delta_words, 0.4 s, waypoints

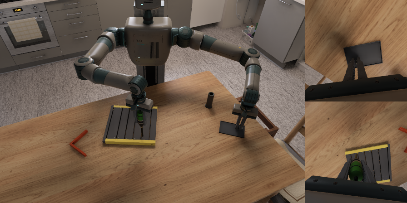R -78 924 770, 0 100 1, -93 0 38, 37. L 505 1088 855, 0 100 0, -94 0 34, 9. Base. Camera 1114, -1 71 71, 100 2 0

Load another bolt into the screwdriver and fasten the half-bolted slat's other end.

R down 7 near 2 close 10 L right 0 open 1 B500500500
